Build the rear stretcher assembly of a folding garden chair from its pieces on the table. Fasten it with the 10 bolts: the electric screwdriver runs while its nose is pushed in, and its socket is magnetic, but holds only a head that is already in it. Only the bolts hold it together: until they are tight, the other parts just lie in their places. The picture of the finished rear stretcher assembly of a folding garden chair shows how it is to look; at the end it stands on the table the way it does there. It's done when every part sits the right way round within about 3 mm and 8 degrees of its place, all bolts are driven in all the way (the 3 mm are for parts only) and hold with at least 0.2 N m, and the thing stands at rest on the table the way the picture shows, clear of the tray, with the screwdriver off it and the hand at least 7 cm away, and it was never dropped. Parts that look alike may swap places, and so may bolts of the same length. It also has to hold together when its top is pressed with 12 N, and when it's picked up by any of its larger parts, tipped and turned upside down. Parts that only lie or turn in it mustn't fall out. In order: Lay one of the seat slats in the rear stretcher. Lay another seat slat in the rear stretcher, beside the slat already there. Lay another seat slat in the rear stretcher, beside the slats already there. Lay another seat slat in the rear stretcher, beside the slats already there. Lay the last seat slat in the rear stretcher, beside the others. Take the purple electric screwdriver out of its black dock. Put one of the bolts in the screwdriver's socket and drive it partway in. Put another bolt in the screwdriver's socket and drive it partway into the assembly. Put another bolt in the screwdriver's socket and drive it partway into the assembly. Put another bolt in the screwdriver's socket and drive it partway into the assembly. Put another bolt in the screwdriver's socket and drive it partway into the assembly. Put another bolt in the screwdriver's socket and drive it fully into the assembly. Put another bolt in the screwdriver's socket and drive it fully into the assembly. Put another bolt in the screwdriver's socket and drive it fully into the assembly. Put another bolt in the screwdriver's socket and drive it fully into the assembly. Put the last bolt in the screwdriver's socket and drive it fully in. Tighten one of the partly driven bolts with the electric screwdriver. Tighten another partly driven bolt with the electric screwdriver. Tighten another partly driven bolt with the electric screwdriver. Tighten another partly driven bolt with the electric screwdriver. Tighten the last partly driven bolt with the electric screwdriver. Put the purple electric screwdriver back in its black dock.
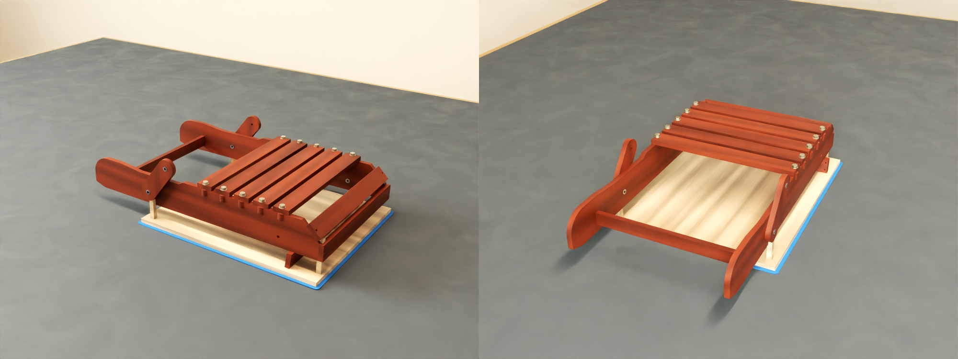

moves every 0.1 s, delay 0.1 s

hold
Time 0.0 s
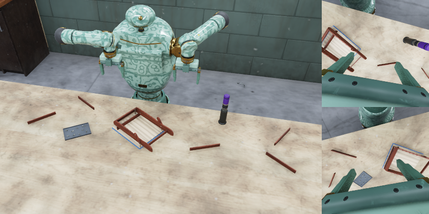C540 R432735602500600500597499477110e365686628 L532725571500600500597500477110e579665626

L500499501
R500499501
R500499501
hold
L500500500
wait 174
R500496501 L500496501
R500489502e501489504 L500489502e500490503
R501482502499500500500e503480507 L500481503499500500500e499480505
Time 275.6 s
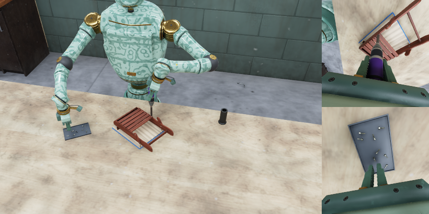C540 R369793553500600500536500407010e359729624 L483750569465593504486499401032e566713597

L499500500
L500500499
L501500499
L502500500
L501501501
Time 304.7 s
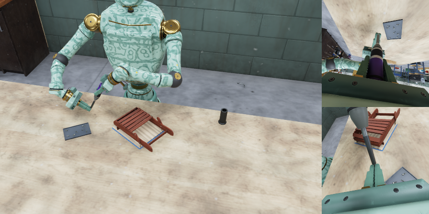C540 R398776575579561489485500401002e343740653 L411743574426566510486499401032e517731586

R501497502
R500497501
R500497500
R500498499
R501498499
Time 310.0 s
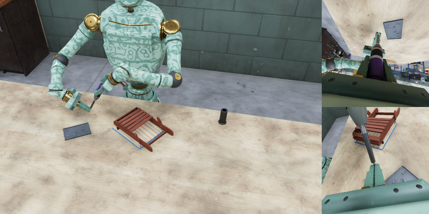C540 R397777575579560489485500401002e343740653 L411743574425566510486499401032e518732586

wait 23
R501499501
R502497501
R502496501
R502497500
R501498500
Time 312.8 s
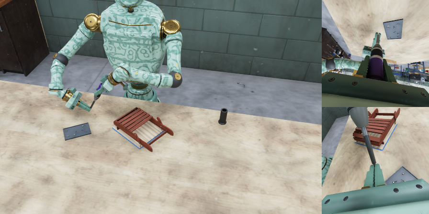C540 R398776576579560488485500401002e343740653 L411743574425566510486499401032e518732586

R501498499
R501498499
R502499501
R502499502
R501499502
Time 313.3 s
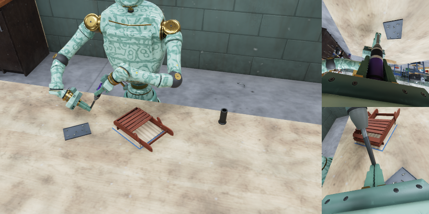C540 R399776575579560489485500401002e343740653 L411743574425566510486499401032e518732586

R500498502
hold
R499497501
R499497499
hold
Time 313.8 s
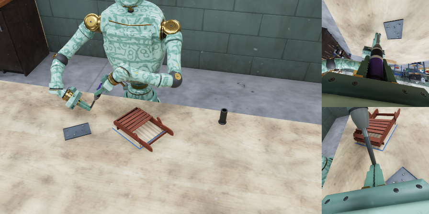C540 R398775576579560488485500401002e342740653 L411743574425566511486500401032e518732586

R502499499
R503498500
R503496501 L499499501
R504494501
R506492501
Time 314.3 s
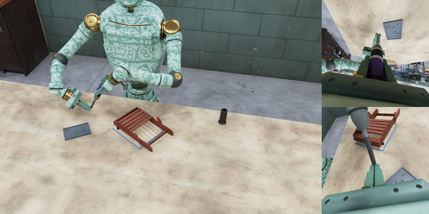C540 R399775575579561488485500401002e343740653 L411743574426566510486499401032e518731586

R506493500
hold
hold
hold
hold
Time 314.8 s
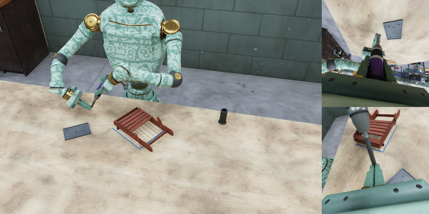C540 R399774575578561488485500401002e342739653 L411743574426566511486500401032e518731586

hold
R502497501
R501500501
R500501501
R499501501
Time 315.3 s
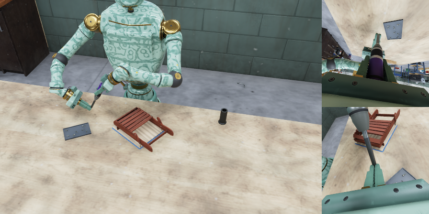C540 R399774576578561488485500401002e342739653 L411743574426566511486500401032e518731586

R499501501
hold
hold
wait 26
R501499500500500499514
R501499500500500499508
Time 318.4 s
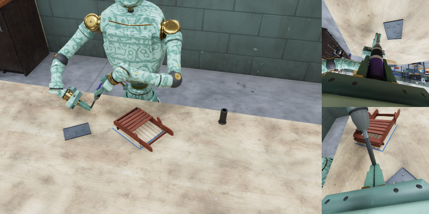C540 R399775576579560488485500401002e342740653 L411743574426566511486500401032e517731586

hold
R494496502499499501500
R485489504498498502500
R483491501491492505500
R489501494482484511500
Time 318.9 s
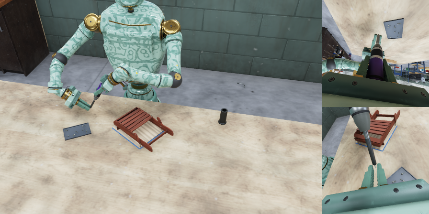C540 R396773576579561488486499401010e341738654 L411743574425566511486500401032e517732586

R494509490477478515500 L509499500499500498500
R496511488475474516500 L521498500499500496500
R496511487476472517500 L533498500499500493500
R496511486477471517500 L543498500499500491500e529489498
R495511487478470516500 L548498499499500490500
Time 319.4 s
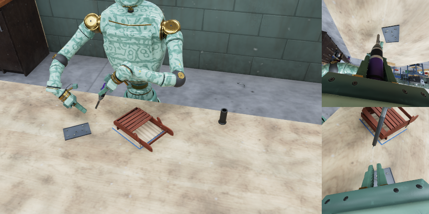C540 R392777571565575491532462414010e344738647 L419743574430571509486498401032e524729585

R495510488480469516500 L550498499499500490500
R495510489481468516500e514502485 L550497501499501489500
R494510489483467516500 L550495502499501489500
R494510489485466516500 L549495501499500489500
R494509488486466515500 L550496499499500489500
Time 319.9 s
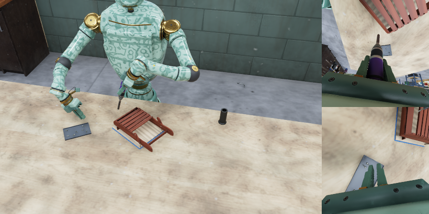C540 R389783565548588494579454460010e352738638 L443742573443582507485499401032e543720586

R494510489488465515500 L550495498499500489500
R494509489490464515500 L550494499498500489500
R494510489492463514500 L543497500499500490500
R494509488493463514500 L533501500500500493500
R494509488495463514500 L520505500500501496500
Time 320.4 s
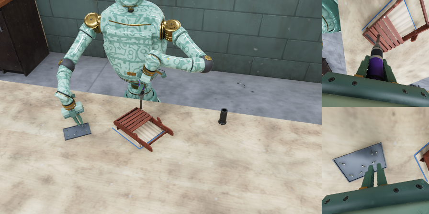C540 R384789557523597498591480537010e359736629 L471740573462592505486499401032e559709591

R495508489497464513500 L509510501
R496507491498470511500 L502509501500500499500
R497505493499478508500
R498502496500487505500
R499501499
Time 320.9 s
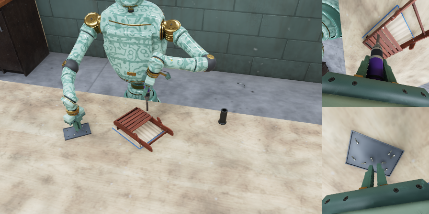C540 R382793551502600500556499583010e367734622 L477744573465594505485500401032e562710593

hold
L500499500
hold
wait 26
L502500501
L506501501
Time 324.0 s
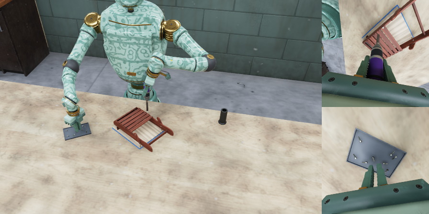C540 R381794551500600501553499585010e368733621 L476744573465594505485500401032e562710593

L506502501
L503503501
L501504501
L500506501
L500505501
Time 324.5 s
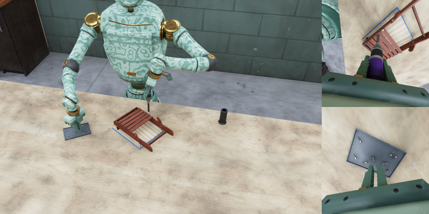C540 R381794551500600501553499585010e368733621 L478746573465594505485500401032e564711595

L501503500
L501501500
L500501500
hold
L500501501
hold
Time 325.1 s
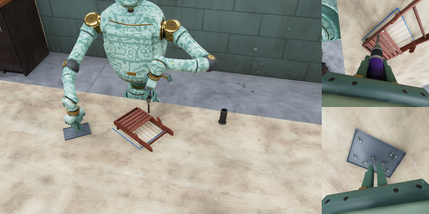C540 R381794551500600501553499585010e368733621 L479748573465594505485500401032e564712595

hold
hold
hold
hold
hold
R500499500
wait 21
L501499500
L501498501
L500497501
L500498501
L500500501
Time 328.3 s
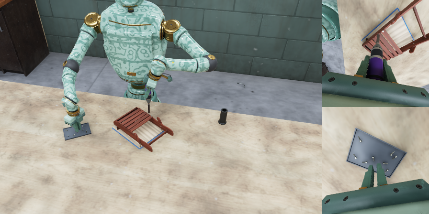C540 R381794551500600501553499585010e368733621 L479748573465594505485500401032e564711595

hold
L501500500
hold
L501500501
L500500502
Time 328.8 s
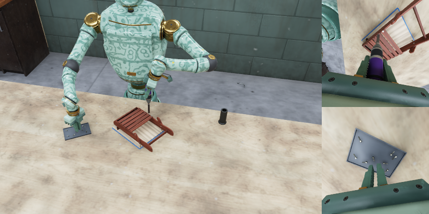C540 R381793551500600501553499585010e368733621 L479748573465594505485500401032e564712595

L499500502
L498500502500500499500
L498501501
hold
L500500499
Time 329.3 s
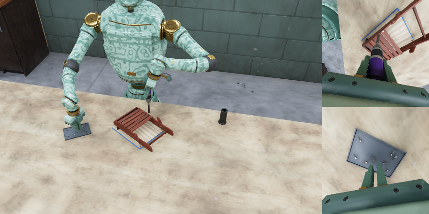C540 R381793551500600501553499585010e368733621 L478748573466594504485499401032e564711595

hold
L500501500
L500502501
hold
hold
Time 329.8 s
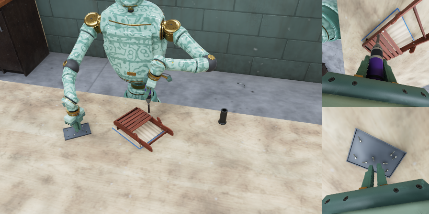C540 R381793551500600501553499585010e368733621 L478749573466594505485499401032e564712595

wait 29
L500499501
L500497501
hold
hold
L500499500
L500500500
L501500500
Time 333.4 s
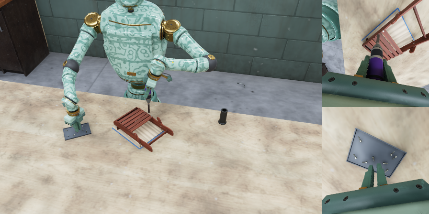C540 R381793551500600501553499585010e368733621 L478748573466594505485500401032e564711595

L501500501
hold
L499500502
L498500501
L498500500
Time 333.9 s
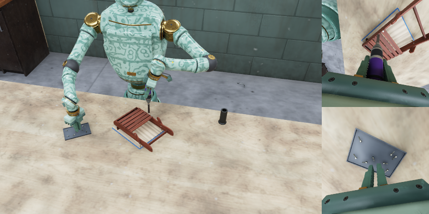C540 R381793551500600501553499585010e368733621 L478748573466594504485499401032e564711595

L499500499
L500500499
L502499499
L502499500
L501500501
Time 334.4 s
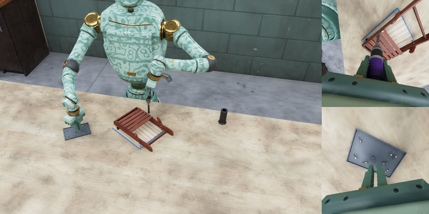C540 R381793551500600501553499585010e368733621 L478749573466594505485500401032e564712595

L500500502
L500500502
hold
hold
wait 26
L500498501
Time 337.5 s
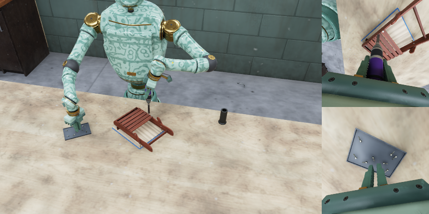C540 R381793551500600501553499585010e368733621 L479749573466594504485499401032e564712595

L501496501
hold
L500497500
Le499504500
L500500500
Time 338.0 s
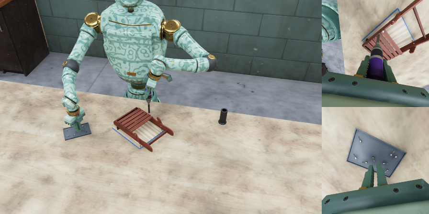C540 R381793551500600501553499585010e368733621 L479748573466594505485500401032e564711595

L500501501
L500500502
L499499502
hold
L499498500
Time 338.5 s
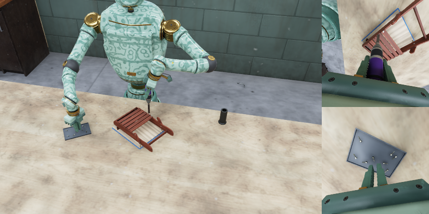C540 R381793551500600501553499585010e368733621 L478749573466594505485500401032e564713595

L500498499
L501499499
L501499499
L501499500
L502499501
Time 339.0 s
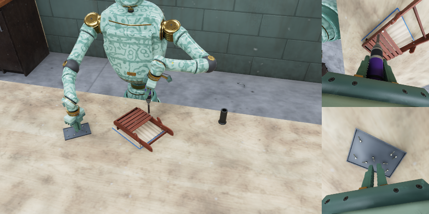C540 R381793551500600501553499585010e368733621 L478749573466594505485500401032e564713595

L501499502
L500500502
L499500501
hold
hold
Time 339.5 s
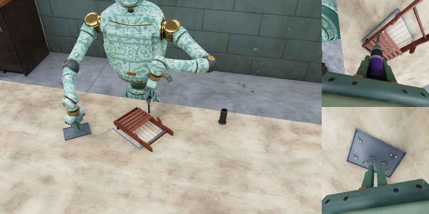C540 R381793551500600501553499585010e368733621 L479749573466594505485499401032e564713595

hold
hold
hold
hold
hold
hold
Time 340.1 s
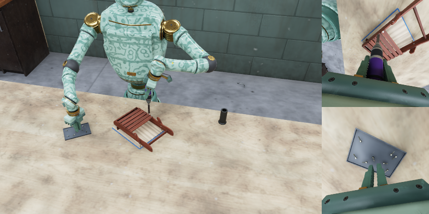C540 R381794551500600501553499585010e368733621 L479749573466594505485500401032e564713595

hold
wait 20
L500500501
L499500501
L499500500
L499500500
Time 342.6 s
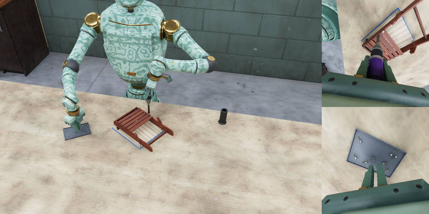C540 R381794551500600501553499585010e368733621 L478750573466594505485500401032e564713595

hold
L500500501
L501500501
L501500502
L500500501
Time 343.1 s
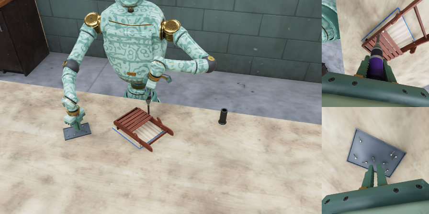C540 R381793551500600501553499585010e368733621 L478750573466594504485499401032e564713595

L499500500
L499500499
L500500499
L501500499
L502501500
